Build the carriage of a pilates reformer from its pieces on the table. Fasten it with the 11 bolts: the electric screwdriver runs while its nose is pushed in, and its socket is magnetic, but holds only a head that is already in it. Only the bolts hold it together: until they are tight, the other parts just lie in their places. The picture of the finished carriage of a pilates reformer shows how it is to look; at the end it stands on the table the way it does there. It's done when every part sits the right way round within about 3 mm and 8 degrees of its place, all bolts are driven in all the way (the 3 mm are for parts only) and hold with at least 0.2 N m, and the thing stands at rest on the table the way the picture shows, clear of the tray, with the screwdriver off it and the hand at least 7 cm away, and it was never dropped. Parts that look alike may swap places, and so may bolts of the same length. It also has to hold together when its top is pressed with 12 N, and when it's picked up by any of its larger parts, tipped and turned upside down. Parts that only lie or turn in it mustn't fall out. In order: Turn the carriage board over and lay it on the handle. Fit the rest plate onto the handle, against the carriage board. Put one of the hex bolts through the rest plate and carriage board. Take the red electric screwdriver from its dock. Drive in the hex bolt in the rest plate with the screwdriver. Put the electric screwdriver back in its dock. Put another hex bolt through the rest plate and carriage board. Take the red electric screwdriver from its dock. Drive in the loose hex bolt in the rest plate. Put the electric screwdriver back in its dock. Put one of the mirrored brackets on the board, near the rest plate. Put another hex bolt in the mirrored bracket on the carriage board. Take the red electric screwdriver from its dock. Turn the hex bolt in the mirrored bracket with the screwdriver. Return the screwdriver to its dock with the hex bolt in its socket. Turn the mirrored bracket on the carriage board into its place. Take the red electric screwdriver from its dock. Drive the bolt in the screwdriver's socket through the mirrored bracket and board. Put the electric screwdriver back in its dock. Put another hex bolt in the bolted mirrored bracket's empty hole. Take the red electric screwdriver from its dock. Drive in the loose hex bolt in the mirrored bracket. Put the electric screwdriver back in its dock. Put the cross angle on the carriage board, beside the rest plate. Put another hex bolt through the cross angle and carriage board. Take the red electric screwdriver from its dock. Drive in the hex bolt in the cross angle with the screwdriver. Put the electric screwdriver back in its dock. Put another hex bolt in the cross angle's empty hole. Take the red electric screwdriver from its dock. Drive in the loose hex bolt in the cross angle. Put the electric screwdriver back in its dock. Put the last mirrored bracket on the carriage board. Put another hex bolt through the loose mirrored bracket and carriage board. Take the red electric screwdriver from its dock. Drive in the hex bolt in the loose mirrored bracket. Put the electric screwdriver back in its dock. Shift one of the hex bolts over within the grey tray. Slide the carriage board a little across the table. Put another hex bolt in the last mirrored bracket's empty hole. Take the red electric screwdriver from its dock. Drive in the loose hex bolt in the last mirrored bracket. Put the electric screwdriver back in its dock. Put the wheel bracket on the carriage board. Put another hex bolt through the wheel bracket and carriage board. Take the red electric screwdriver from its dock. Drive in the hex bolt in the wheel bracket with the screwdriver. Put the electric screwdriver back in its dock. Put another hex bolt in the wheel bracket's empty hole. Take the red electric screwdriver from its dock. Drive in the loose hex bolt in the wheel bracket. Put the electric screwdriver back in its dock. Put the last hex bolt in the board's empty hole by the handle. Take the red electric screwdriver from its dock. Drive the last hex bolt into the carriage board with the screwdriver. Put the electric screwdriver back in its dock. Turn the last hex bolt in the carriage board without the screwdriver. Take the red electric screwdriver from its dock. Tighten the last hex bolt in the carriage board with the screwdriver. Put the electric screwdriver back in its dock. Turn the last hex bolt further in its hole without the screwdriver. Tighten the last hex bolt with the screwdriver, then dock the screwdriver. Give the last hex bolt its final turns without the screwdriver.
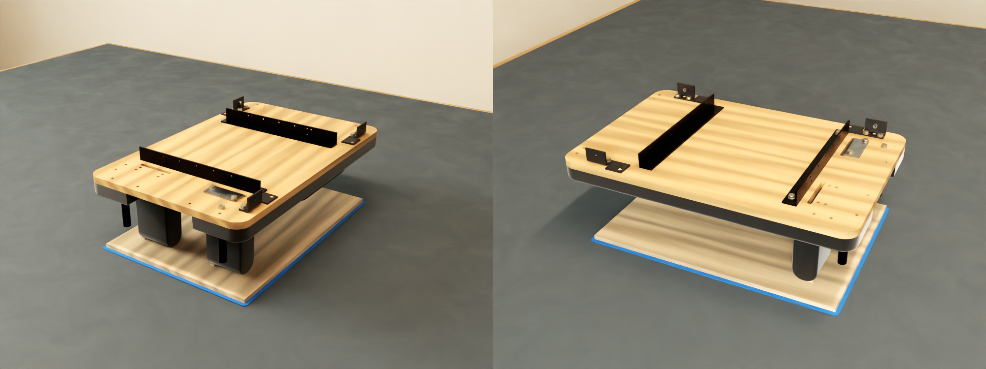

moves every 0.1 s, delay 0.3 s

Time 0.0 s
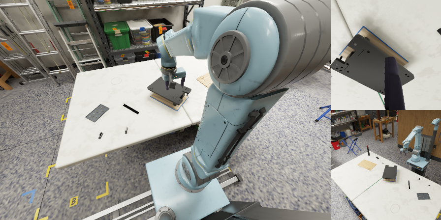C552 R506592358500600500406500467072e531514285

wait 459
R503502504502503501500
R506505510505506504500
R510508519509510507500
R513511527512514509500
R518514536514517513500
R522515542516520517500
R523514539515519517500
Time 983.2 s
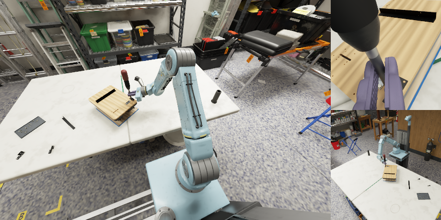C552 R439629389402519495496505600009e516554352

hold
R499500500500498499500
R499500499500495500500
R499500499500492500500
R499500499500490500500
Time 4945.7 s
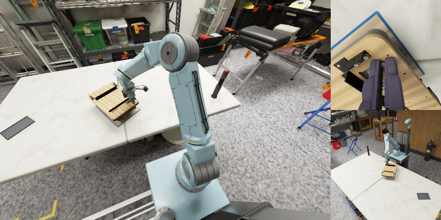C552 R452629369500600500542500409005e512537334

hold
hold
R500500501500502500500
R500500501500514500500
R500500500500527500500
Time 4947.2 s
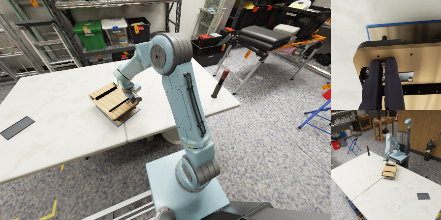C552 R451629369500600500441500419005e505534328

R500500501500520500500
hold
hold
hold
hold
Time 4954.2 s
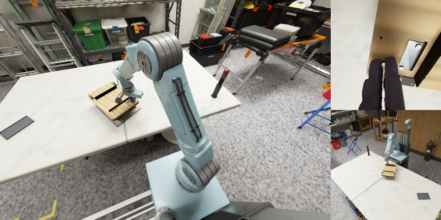C552 R450629370500600500403500526005e498533321

hold
hold
hold
hold
hold
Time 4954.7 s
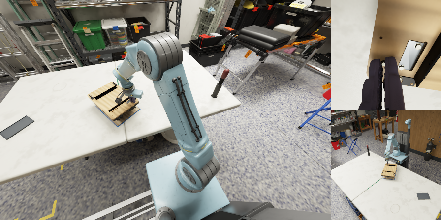C552 R450629370500600500403500526005e498533321

hold
hold
hold
hold
hold
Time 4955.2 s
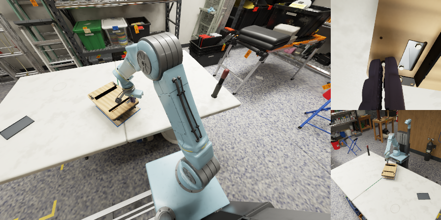C552 R450629370500600500403500526005e498533321

hold
R499501500500504500500
R499502500500512500500
R500503500500517500500
R500503500500518500500
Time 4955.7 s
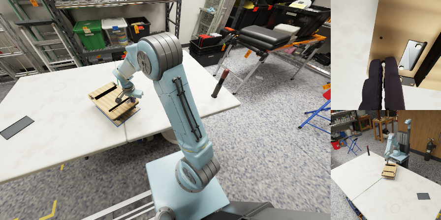C552 R450629370500600500404500527005e498533321

R501505500500518500500
R501506500500518500500
R501507500500518500500
R500506500500518500500
R500506500499517500500
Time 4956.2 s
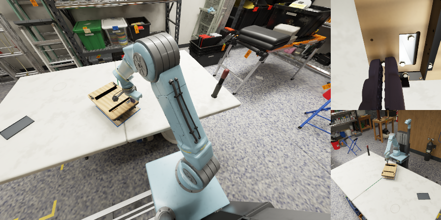C552 R450629370500600500417500556005e496533319

R500506500499518500500
R500505500500518500500
R500505500500518500500
R500506500500518500500
R500506500500518500500
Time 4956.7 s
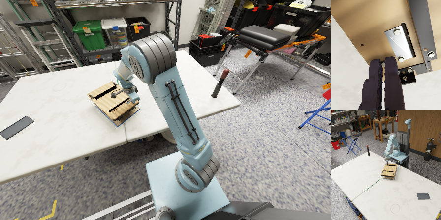C552 R451629370499600500441500581005e494533318

R501505500500518500500e497502501
R501505500500518500500
R501505500500513499500
hold
R500505500499501500500
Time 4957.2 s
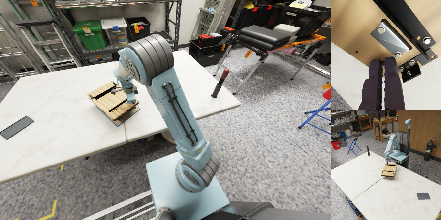C552 R451629370499600500472499596005e492533316

hold
hold
hold
hold
hold
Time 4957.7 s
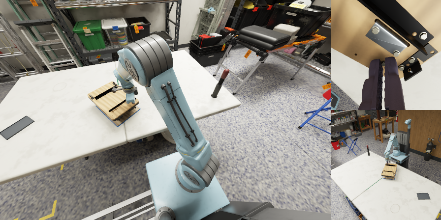C552 R451629370499600500481500598005e491533316

hold
hold
hold
hold
hold
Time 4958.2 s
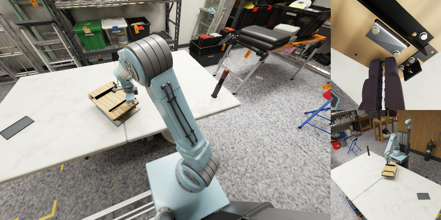C552 R451629370499600500481500598005e491534316

hold
hold
hold
hold
hold
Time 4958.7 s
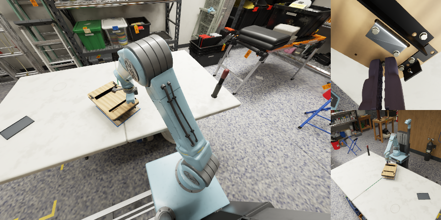C552 R451629370499600500481500598005e491534316

hold
hold
hold
hold
hold
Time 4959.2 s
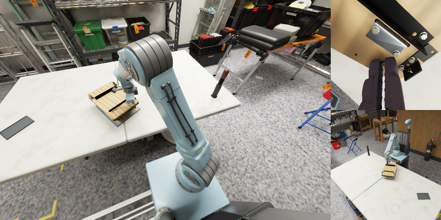C552 R451629370499600500481500598005e491534316

hold
hold
hold
hold
hold
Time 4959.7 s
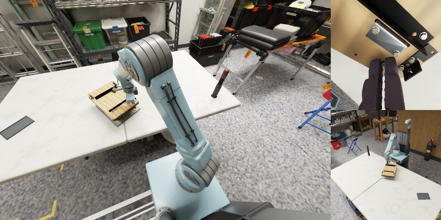C552 R451629370499600500481500598005e491533316

hold
hold
hold
hold
hold
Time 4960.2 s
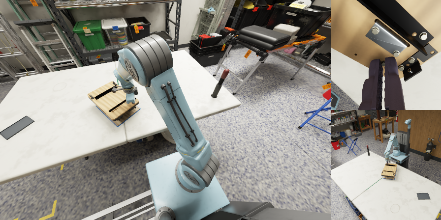C552 R451629370499600500481500598005e491534316

hold
hold
hold
hold
hold
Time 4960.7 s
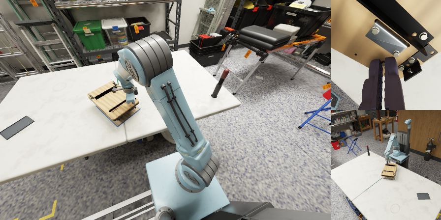C552 R451629370499600500481500598005e491534316

hold
R500505500500502499500
R500505500500509500500
R500504500500515500500
R500504500500517500500
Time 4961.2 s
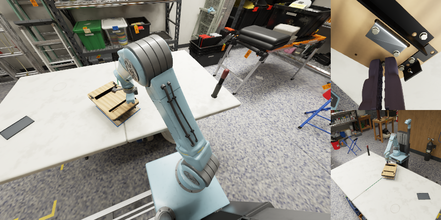C552 R451629370499600500481500598005e491534315

R500503500500518500500
R500503500500518500500
R500502500500518500500
R500502500500518500500
R500503500500518500500
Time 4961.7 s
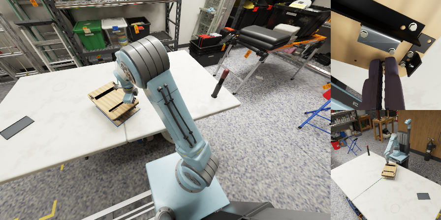C552 R451629370499600500511500599005e489534314

R500503499500518500500
R500503499500518500500
R500503499500518500500
R500502500500518501500
R500503500500518501500
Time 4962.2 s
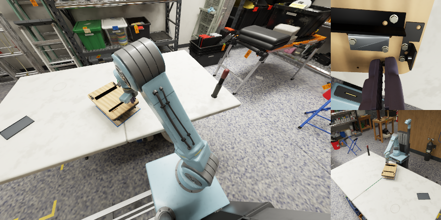C552 R451629370500600500545500590005e487534311

R500503500500518500500
R500503500500518500500
R500503500500515500500
R500503500500509500500
hold
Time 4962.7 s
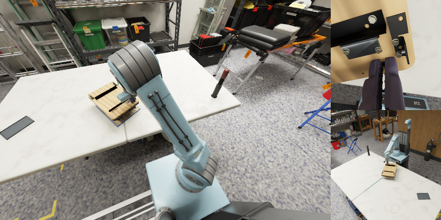C552 R451629370500600500572500569005e484535309

hold
hold
hold
hold
hold
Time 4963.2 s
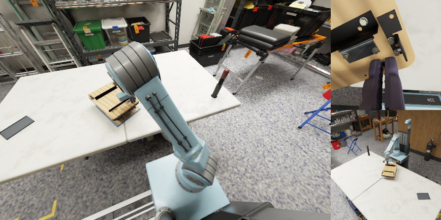C552 R451629370500600500580500560005e483535309

hold
hold
hold
hold
hold
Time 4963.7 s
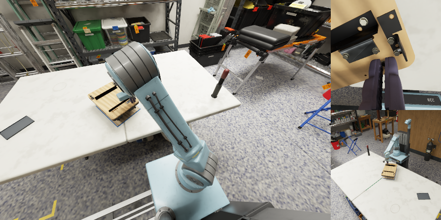C552 R451629370500600500580500560005e483535309

hold
hold
hold
hold
hold
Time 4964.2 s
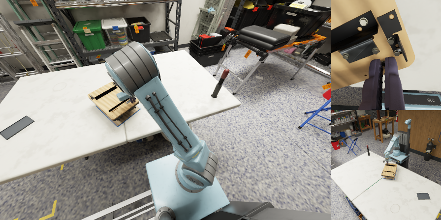C552 R451629370500600500580500560005e483535309

hold
hold
hold
hold
hold
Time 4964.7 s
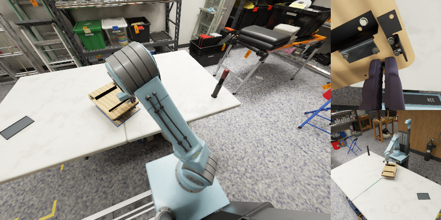C552 R451629370500600500580500560005e483535309

hold
hold
hold
hold
hold
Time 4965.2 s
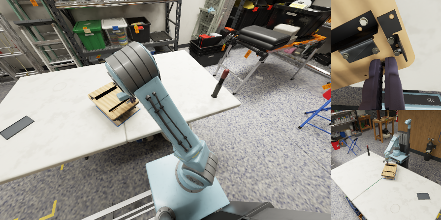C552 R451629370500600500580500560005e483535309

hold
hold
hold
hold
hold
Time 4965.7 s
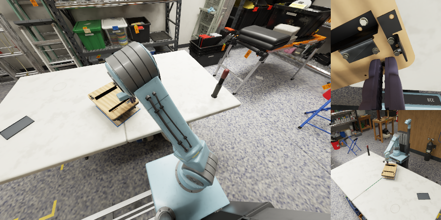C552 R451629370500600500580500560005e483535309

hold
hold
hold
hold
hold
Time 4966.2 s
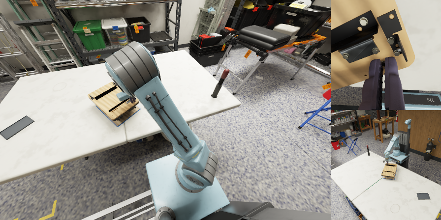C552 R451629370500600500580500560005e483535309

hold
hold
R500503500501500501514
R500502500501500500504
R500500500
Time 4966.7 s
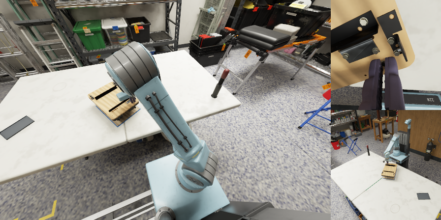C552 R451629370500600500580500560005e483535309

R500499501
hold
R501498501
R501497500
R500494500
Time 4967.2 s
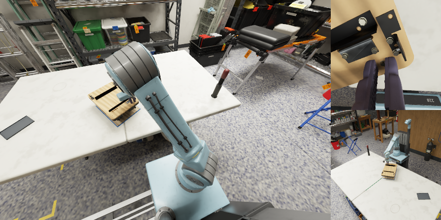C552 R452629370500600501580500560010e483535308

R499493499500499500500
R500495500500494501500
R500498500500488500500
R500500500500480500500
R499501501500472500500
